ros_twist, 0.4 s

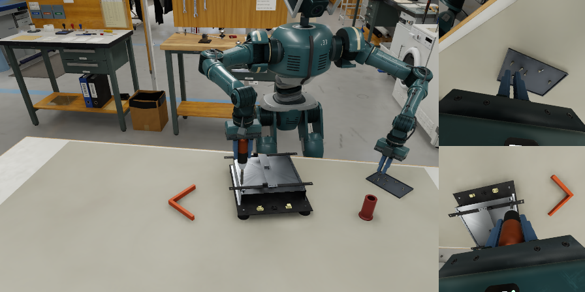R 568 -362 235, -1 0 -100, 0 -100 0, 34. L 470 241 42, 6 -18 -98, 81 59 -5, 8. Base. Camera 1438 -528 822, -84 9 -53, 11 99 -2

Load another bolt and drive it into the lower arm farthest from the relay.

right_twist: {linear: {x: 0.000, y: 0.000, z: 0.000}, angular: {x: 0.00, y: 0.00, z: 0.00}}
right_gripper: {position: 0.000}
left_twist: {linear: {x: -0.016, y: 0.001, z: -0.015}, angular: {x: 0.00, y: -0.13, z: -0.57}}
left_gripper: {position: 0.009}
cmd_vel: {linear: {x: 0.000, y: 0.000}, angular: {z: 0.000}}
